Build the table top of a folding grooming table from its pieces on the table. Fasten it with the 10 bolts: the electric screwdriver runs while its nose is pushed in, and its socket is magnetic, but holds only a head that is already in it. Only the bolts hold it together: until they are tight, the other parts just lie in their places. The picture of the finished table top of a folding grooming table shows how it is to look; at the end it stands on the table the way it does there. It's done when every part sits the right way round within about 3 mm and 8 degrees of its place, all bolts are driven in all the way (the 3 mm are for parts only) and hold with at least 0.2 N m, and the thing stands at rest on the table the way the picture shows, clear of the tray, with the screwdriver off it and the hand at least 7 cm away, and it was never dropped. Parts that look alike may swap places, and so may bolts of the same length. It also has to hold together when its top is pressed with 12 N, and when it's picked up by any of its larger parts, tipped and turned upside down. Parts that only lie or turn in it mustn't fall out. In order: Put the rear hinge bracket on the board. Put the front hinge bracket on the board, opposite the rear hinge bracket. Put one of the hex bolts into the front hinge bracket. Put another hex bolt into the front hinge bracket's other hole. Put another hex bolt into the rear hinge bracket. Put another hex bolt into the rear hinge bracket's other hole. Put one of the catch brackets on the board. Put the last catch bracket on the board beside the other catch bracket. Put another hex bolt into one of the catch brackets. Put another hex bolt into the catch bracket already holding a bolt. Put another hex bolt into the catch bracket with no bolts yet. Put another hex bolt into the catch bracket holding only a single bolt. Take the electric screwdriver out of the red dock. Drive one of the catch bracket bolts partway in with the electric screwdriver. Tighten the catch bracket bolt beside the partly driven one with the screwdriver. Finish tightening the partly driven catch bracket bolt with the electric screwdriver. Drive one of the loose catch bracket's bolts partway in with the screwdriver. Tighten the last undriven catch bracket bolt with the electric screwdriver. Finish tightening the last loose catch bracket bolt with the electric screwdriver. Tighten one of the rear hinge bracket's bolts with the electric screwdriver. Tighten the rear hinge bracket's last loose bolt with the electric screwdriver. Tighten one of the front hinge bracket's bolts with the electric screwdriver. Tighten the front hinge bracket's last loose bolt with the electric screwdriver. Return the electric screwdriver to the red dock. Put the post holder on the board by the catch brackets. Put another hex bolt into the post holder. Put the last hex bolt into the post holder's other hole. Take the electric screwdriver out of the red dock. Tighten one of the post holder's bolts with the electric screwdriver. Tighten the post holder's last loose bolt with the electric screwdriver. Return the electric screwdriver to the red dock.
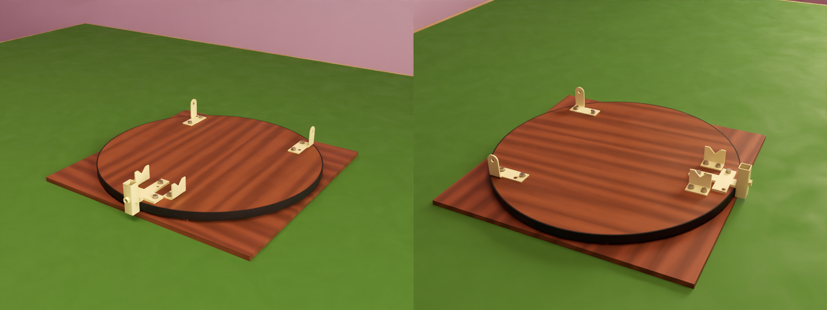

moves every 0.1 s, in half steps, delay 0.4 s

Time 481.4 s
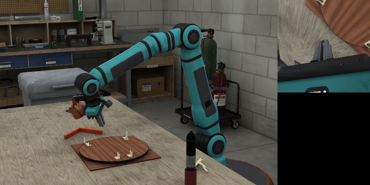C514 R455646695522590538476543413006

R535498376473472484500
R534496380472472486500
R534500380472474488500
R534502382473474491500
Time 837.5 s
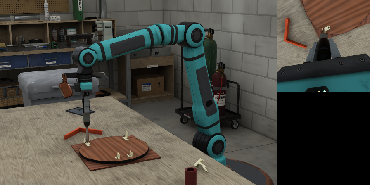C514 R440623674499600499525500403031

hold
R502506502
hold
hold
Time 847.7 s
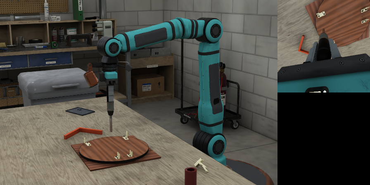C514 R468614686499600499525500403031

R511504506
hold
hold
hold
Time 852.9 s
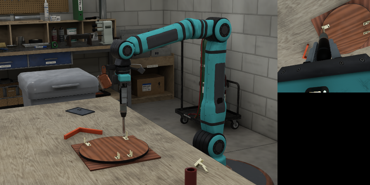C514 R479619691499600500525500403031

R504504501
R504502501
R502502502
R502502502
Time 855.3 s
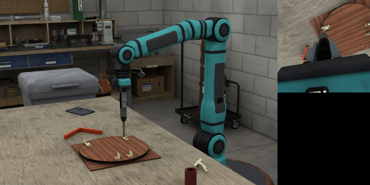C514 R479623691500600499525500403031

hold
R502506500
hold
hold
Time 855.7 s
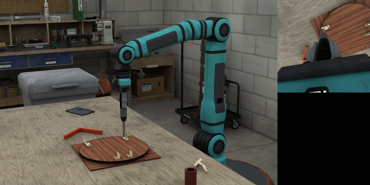C514 R479623691499600499525499403031

R502506502
hold
hold
hold
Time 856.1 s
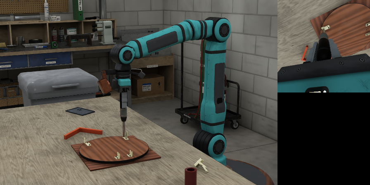C514 R479624691499600500525500403031

hold
hold
hold
hold
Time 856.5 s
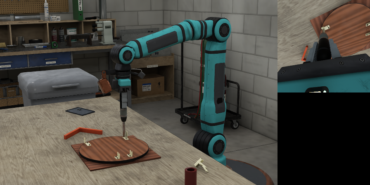C514 R479624691499600499525500403031

hold
hold
hold
hold
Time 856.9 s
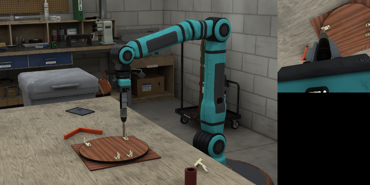C514 R479624691499600499525500403031

hold
hold
hold
hold
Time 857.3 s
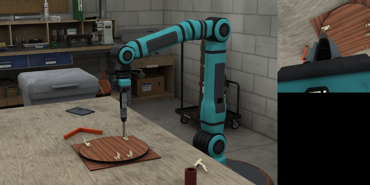C514 R479624691499600499525500403031

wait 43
R502498502
R502478500
R502456498
R504432493
R507432485
R511462474
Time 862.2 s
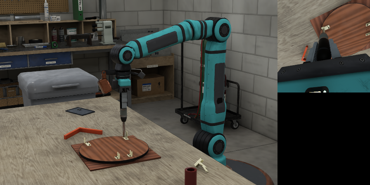C514 R479624691499600499525500403031

R514500470
R511522476
R507524487
hold
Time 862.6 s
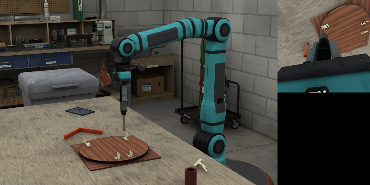C514 R480614689499600500525500403031

hold
hold
hold
hold
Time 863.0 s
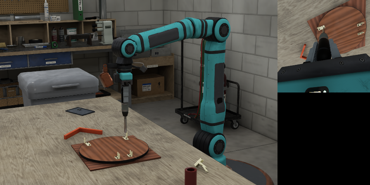C514 R481616685499600500525500403031

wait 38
R502498500
R504502501
R504504501
R504506503
R502506502
R500508502
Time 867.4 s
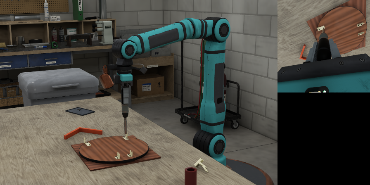C514 R481617685499600500525500403031

R500506502
R502506502
R502504502
R502504500
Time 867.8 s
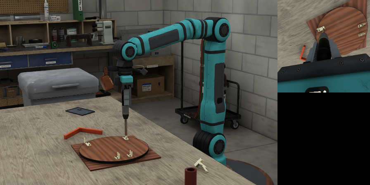C514 R482619685499600500525500403031

R502504500
R502504500
R504504501
hold
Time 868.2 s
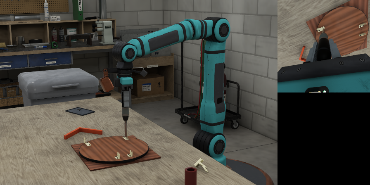C514 R482621685499600500525500403031

R504506501
R502506502
R502508502
R500508500
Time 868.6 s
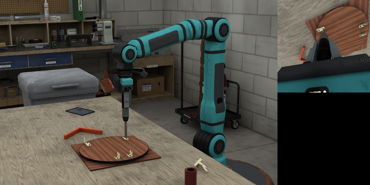C514 R482622685499600499525500403031

R500508500
hold
R502506500
hold
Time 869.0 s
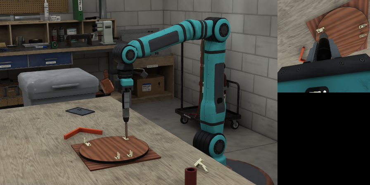C514 R482622685499600499525499403031

R502504502
hold
R502504502
hold
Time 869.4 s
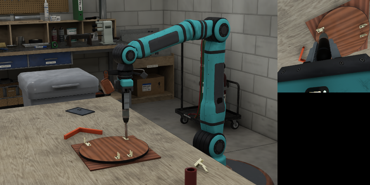C514 R482623684499600499525500403031

R502506502
hold
hold
R502504500
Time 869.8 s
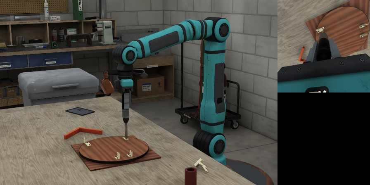C514 R482623685499600499525499403031

hold
R500504500
hold
R500504502
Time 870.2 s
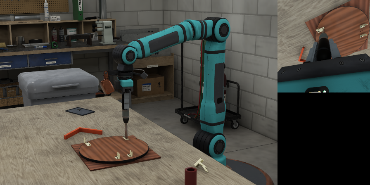C514 R482623685499600499525499403031

hold
R502506502
hold
hold
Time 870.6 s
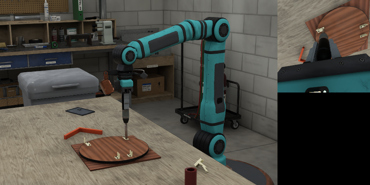C514 R482623684499600499525500403031

hold
hold
hold
R502506502
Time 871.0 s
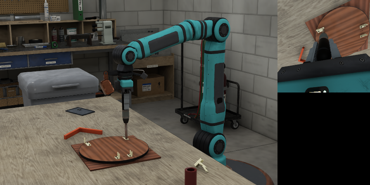C514 R482624685499600499525499403031

hold
hold
hold
hold
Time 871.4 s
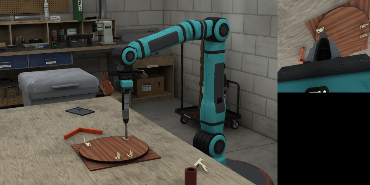C514 R482624685499600499525499403031

hold
hold
hold
hold
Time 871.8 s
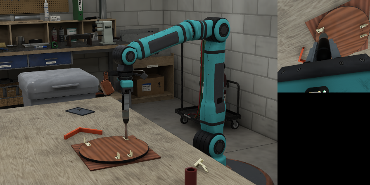C514 R482624685499600499525499403031

hold
hold
hold
hold
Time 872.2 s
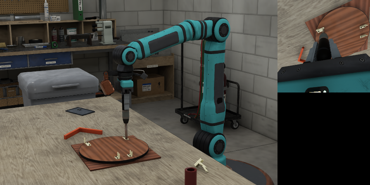C514 R482624685499600499526499403031

hold
hold
hold
hold
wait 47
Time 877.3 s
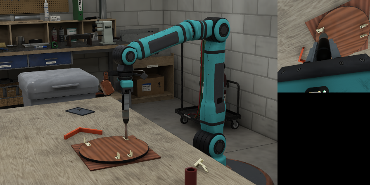C514 R482624685499600499525499403031

hold
hold
hold
hold
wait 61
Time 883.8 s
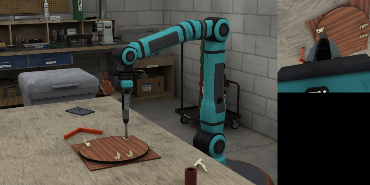C514 R482624685499600499525499403031

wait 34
R502502502
R502486502
R502468500
R502454498
R505442493
R510432482
R515424468
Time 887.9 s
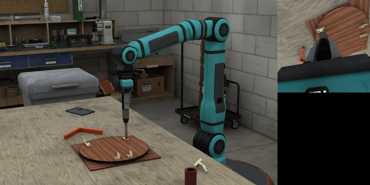C514 R482623685499600499525499403031

R521414455
R528408444
R535412429
R539424416
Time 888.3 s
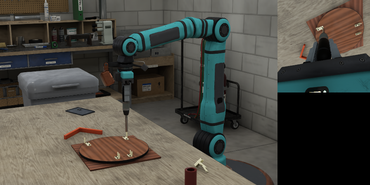C514 R483612682499600500524500403031

R546442403
R552456396
R555474391
R555488389
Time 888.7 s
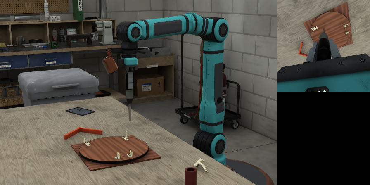C514 R488596671499600500524500403031

R555496389
R555498389
R555496389
R555496389
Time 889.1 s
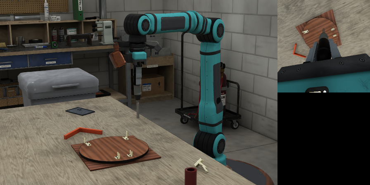C514 R497589651499600500524500403031

R553498388
R551500388
R549500387
R550500386
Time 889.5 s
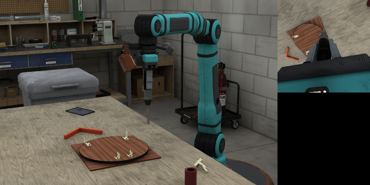C514 R507589629499600500524500403031

R550498386
R551496388
R551496390
R553496390
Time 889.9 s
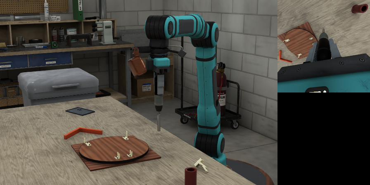C514 R517590608499600499524500403031

R555500391500500500500
R555504391
R552514396
R547522407
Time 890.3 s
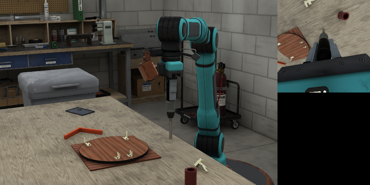C514 R526590586499600499524499403031

R533538435
R519552465
R508564489
R502570500
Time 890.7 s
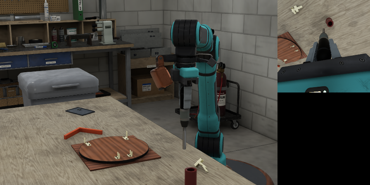C514 R535591568499600500524500403031

R500580502
R498586502
R500584502
R500574502
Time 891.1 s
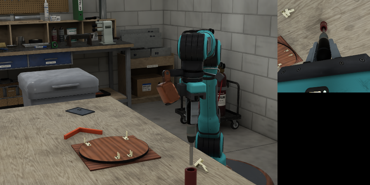C514 R539603559499600499524500403031

R501554504
R501536504
R502516502
R502504502
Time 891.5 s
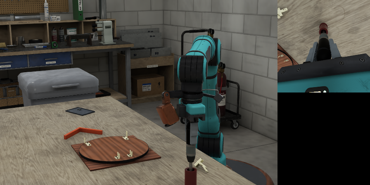C514 R539619558499600500525500403031

hold
hold
hold
hold
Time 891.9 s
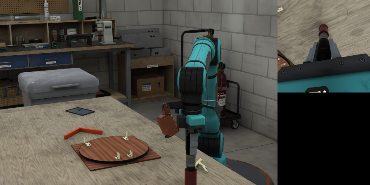C514 R539627558499600499525500403031

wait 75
R502496502500500500515
hold
hold
hold
R502490502
R500470502
